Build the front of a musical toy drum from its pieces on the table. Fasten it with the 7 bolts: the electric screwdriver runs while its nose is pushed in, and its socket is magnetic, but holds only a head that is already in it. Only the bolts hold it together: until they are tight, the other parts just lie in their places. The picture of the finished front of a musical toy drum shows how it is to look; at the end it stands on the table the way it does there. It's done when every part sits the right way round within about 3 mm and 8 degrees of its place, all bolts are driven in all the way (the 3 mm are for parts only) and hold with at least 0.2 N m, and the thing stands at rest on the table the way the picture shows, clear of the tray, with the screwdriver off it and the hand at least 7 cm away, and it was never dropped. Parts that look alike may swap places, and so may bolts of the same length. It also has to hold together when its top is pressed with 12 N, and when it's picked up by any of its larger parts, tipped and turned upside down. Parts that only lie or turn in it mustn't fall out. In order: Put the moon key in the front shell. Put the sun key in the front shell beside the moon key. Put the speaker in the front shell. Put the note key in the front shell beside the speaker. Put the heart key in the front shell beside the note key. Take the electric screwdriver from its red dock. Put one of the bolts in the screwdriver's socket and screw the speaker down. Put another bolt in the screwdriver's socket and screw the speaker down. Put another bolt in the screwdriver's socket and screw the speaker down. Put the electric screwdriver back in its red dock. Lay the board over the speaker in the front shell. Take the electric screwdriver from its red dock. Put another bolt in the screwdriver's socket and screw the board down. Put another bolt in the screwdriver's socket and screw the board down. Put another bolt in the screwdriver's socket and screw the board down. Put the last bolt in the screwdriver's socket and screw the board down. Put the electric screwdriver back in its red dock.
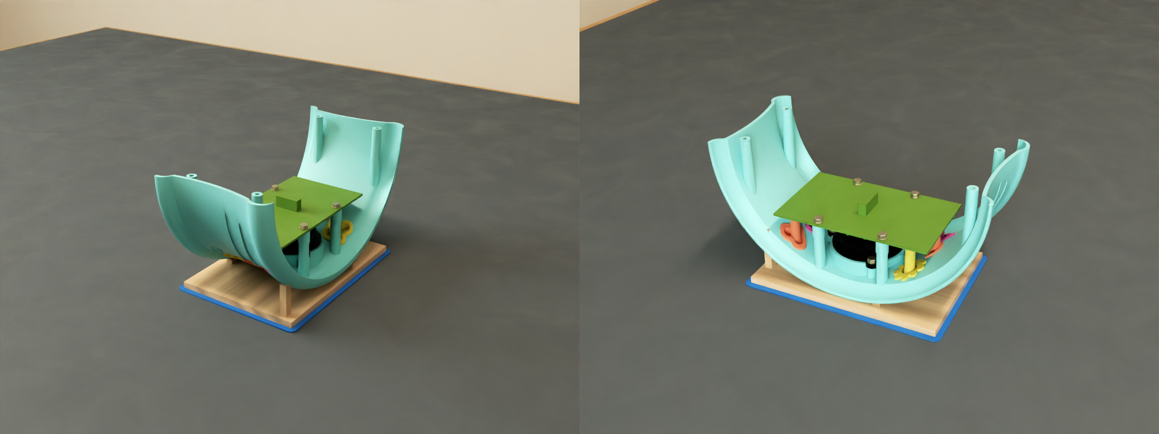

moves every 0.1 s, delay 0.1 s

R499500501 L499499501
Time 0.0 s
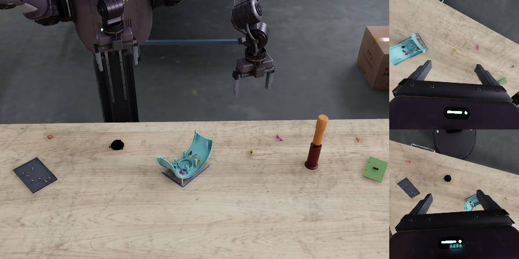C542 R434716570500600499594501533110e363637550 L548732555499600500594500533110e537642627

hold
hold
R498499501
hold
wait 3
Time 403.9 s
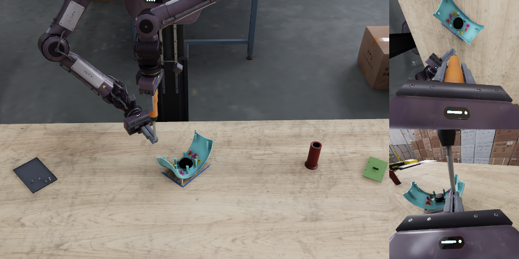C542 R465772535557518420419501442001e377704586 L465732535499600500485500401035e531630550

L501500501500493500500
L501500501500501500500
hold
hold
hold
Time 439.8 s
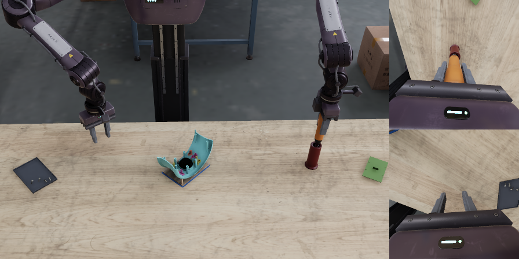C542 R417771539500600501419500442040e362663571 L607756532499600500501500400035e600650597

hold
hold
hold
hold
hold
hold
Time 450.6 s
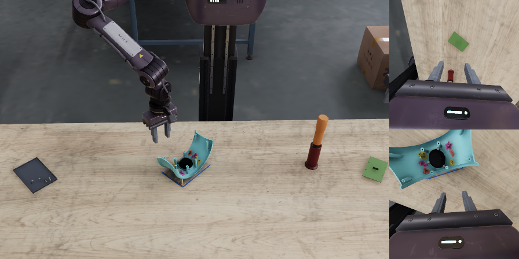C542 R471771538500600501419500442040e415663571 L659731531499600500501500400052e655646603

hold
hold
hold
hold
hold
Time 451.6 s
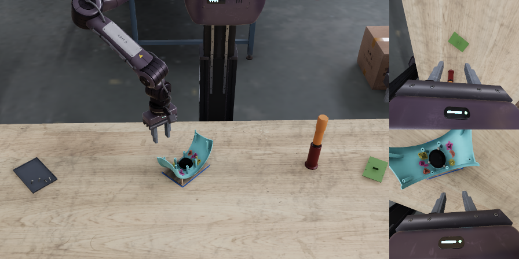C542 R470771538500600501419501442040e415663571 L658730531499600500501500400052e655646603

hold
hold
hold
hold
hold
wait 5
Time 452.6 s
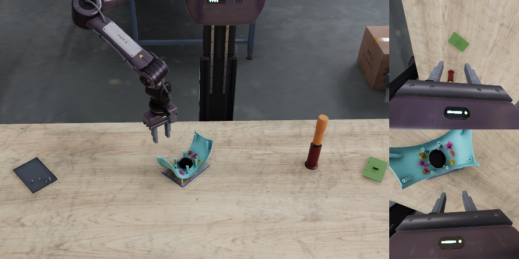C542 R470771538500600501419500442040e415663571 L659730531499600500501500400052e655646603

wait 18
L499499501500500500503
L499502501500501500500
L499507500500502500494
L500516499500504500500
L501526498500507499485
L502535497500510499500
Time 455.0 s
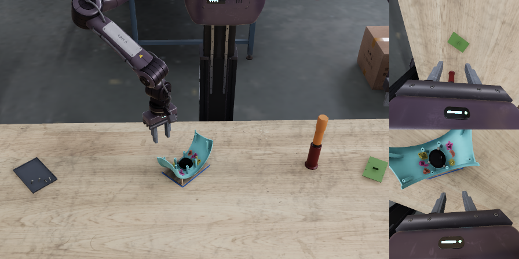C542 R470771538500600501419500442040e415663571 L659736530499600500496500400046e654647602

L502541497499512500494
L501544496499512500500
L501545496499512499494
L501545495499513499500
L501546496499513500494
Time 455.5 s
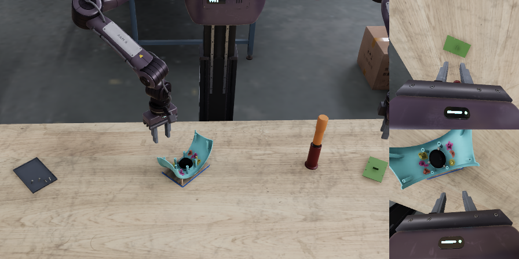C542 R470771538500600501419500442040e415663571 L660762527500600500471500404028e650654591

L501545497500512500500
L502543497500512499497
L501537496499511499500
L502529496499508499500
L502520497499506499500
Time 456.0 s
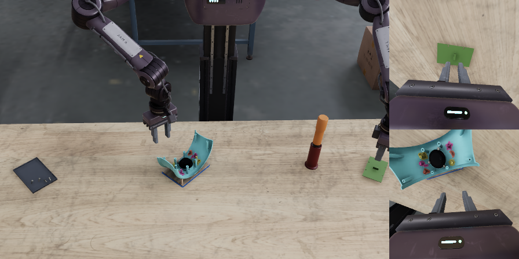C542 R470771538500600501419500442040e415663571 L661783525500600501453501412019e643664581

L500513498499504500500
L499507500499502500500
L499501501500501500503
hold
hold
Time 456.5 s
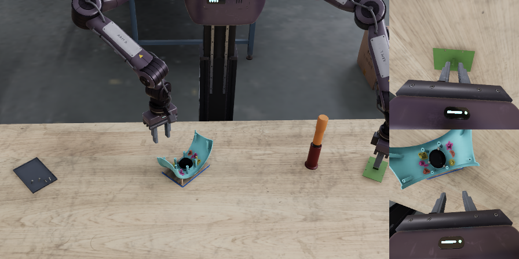C542 R470771538500600501419500442040e415663571 L662789524500600500448500414019e639669577

hold
L500499501500500499503
L500499501500500499503
L499499501500500500495
hold
hold
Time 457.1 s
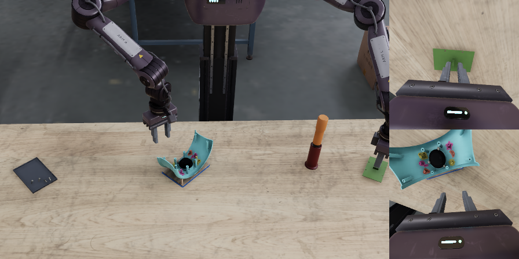C542 R470771538500600501419500442040e415663571 L662789524500600500448500414017e639669577

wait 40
L499500502
L499504503
L499509503
L499512503500499500500
L499511503
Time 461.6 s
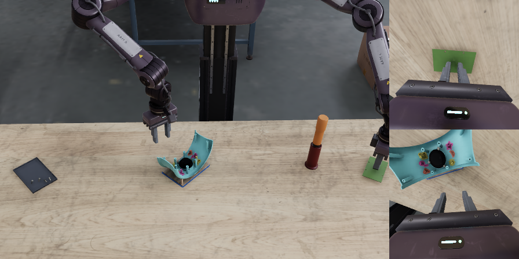C542 R470771538500600501419500442040e415663571 L662793524500600500449500414017e637672576

L498506501
L499501500
L499500501
hold
hold
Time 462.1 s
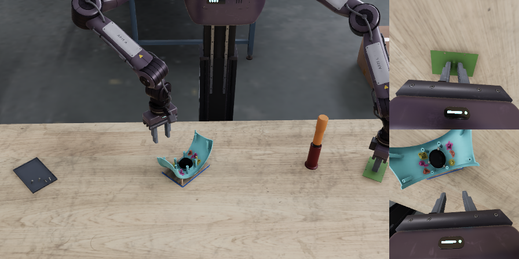C542 R470771538500600501419500442040e415663571 L662795524500600500449500414017e636674576

L499499501500500500483
hold
hold
hold
hold
hold
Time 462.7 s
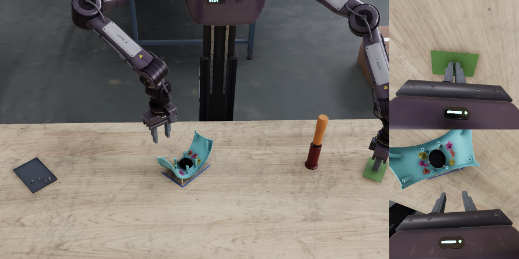C542 R470771538500600501419500442040e415663571 L662795524500600500449500414005e636675576

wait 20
L499497502
L498492503
L497484502
L495474501
L492465500
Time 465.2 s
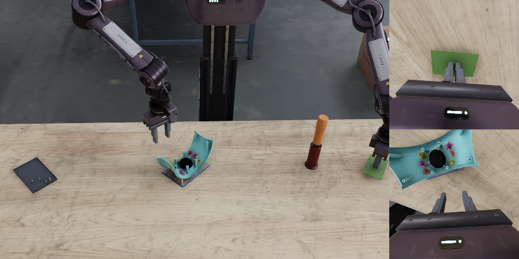C542 R470771538500600501419501442040e415663571 L661789524500600500449500414005e640669578

L488458499
L485455499
L483454499
L483453499
L483453500e507479510
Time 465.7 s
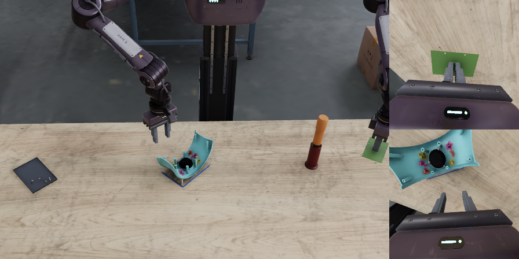C542 R470771538500600501419501442040e415663571 L654768523500600500449500414005e647657585

Re502500498 L484454501
L484454501e504485509
Re502499498 L484454500
L485457502e502491506
L485459500
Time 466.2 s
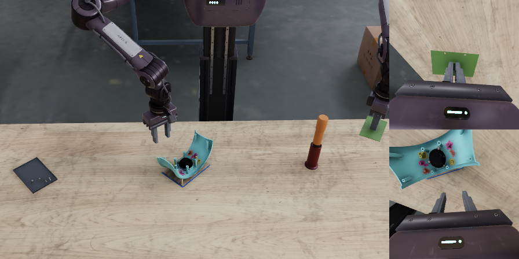C542 R470771538500600501419500442040e415663571 L645740523500600500449500414005e651646593

L488469501
L491474500500500500500
L494482501
L496489502
L498494502
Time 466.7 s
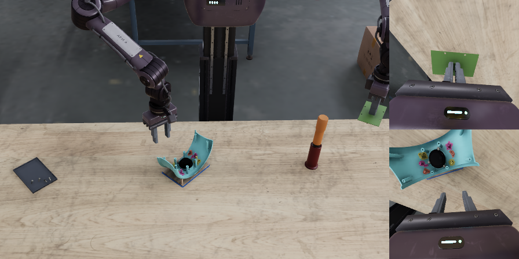C542 R470771538500600501419501442040e415664571 L641728523500600500449500414005e651644595

hold
hold
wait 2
B500498500
B500489500
B500476500
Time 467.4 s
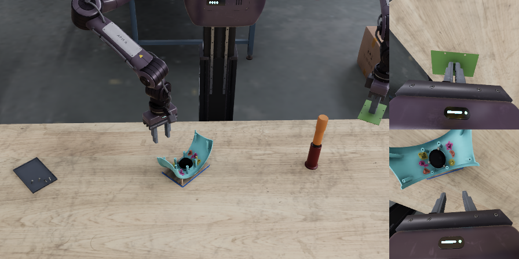C542 R470771538500600501419500442040e413664571 L641728523500600500449500414005e650644595

B500464500
B500454500
B500446499
B500442499
B500441500
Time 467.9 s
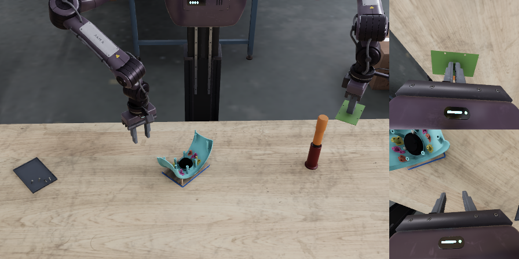C542 R445771538500600501419501442040e387664571 L616728523501600500449500414005e624644594

B500444500
B500449500
B500457500
B500467500
B500479499
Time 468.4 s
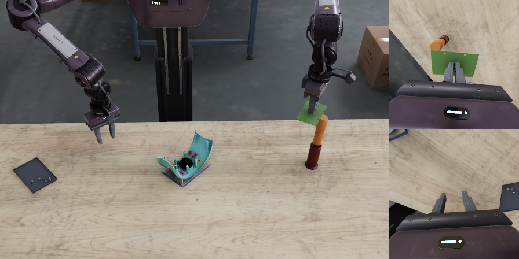C542 R417771538500600501419501442040e361664570 L588728522501600500449500414005e598644594

B500491500
hold
hold
hold
hold
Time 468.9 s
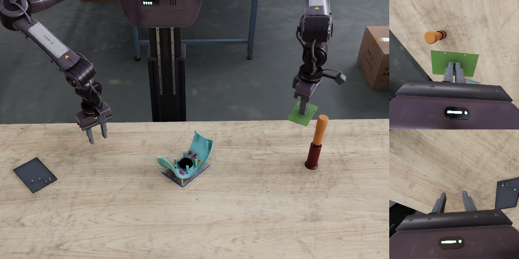C542 R415771538500600501419500442040e359664570 L586728522500600500449500414005e596644594

hold
hold
hold
hold
hold
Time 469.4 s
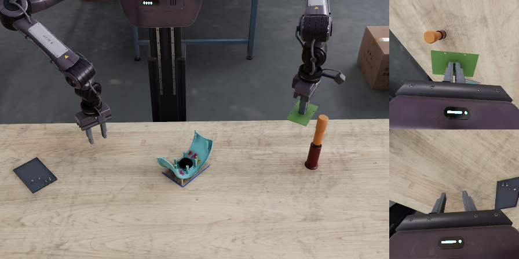C542 R414771538500600501419501442040e359664570 L585728522500600500449500414005e596644594

hold
hold
hold
hold
hold
